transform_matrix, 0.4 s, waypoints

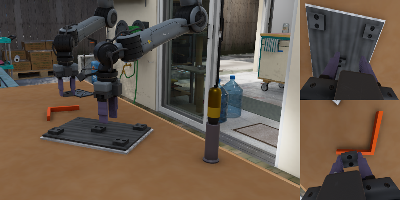R 301 -158 84, 0 0 -100, 97 -24 0, 38. L 352 225 81, 0 0 -100, 90 45 0, 52. Base. Camera 905 1049 400, -64 -72 -26, -75 66 1
right matrix: 0.245 0.970 0.002 0.301 0.970 -0.245 -0.005 -0.158 -0.004 0.003 -1.000 0.084; gripper: 0.038
left matrix: -0.446 0.895 -0.004 0.352 0.895 0.446 0.003 0.225 0.004 -0.002 -1.000 0.081; gripper: 0.052
base: 0.000 0.000 0.000

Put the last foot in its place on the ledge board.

right matrix: -0.216 0.976 0.004 0.319 0.976 0.216 -0.005 -0.017 -0.006 0.003 -1.000 0.082; gripper: 0.028
left matrix: -0.446 0.895 -0.004 0.352 0.895 0.446 0.002 0.225 0.004 -0.003 -1.000 0.081
